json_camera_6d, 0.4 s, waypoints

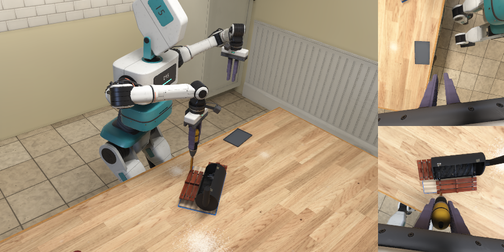R 21 76 1505, -6 83 55, -47 46 -75, 36. L 221 -251 1844, -6 83 55, -88 -31 37, 17. Base. Camera 1094, 6 -83 -55
{"right": {"position": [0.021, 0.076, 1.505], "rotation": [0.878, 0.309, -0.366, -0.475, 0.460, -0.751], "gripper": 0.036}, "left": {"position": [0.221, -0.251, 1.844], "rotation": [-0.475, 0.458, -0.752, -0.878, -0.307, 0.368], "gripper": 0.017}, "base": [0.000, 0.000, 0.000]}

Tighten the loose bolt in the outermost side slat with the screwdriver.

{"right": {"position": [0.021, 0.080, 1.508], "rotation": [0.877, 0.307, -0.369, -0.477, 0.461, -0.748], "gripper": 0.026}, "left": {"position": [0.221, -0.251, 1.844], "rotation": [-0.474, 0.457, -0.752, -0.878, -0.306, 0.368], "gripper": 0.017}, "base": [0.000, 0.000, 0.000]}
